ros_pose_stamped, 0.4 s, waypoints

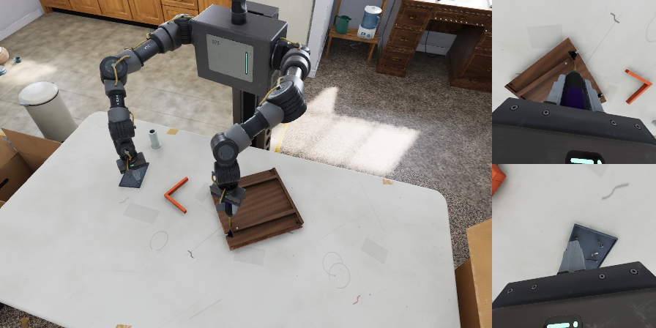R 602 -225 41, -1 0 -100, 80 -61 -1, 0. L 643 266 194, 0 0 -100, -1 -100 0, 33. Base. Camera 1174 589 1166, -58 -28 -76, -45 89 1
right_pose: {position: {x: 0.6024, y: -0.2247, z: 0.0407}, orientation: {x: -0.896, y: -0.444, z: 0.002, w: 0.004}}
right_gripper: {position: 0.0000}
left_pose: {position: {x: 0.6432, y: 0.2664, z: 0.1936}, orientation: {x: -1.000, y: 0.003, z: 0.000, w: 0.001}}
left_gripper: {position: 0.0332}
base: {forward: 0.0000, left: 0.0000, turn_left: 0.000}

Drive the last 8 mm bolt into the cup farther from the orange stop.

right_pose: {position: {x: 0.6022, y: -0.2249, z: 0.0410}, orientation: {x: -0.896, y: -0.444, z: 0.002, w: 0.005}}
right_gripper: {position: 0.0007}
left_pose: {position: {x: 0.6449, y: 0.2665, z: 0.1932}, orientation: {x: -1.000, y: 0.003, z: -0.001, w: 0.002}}
left_gripper: {position: 0.0003}
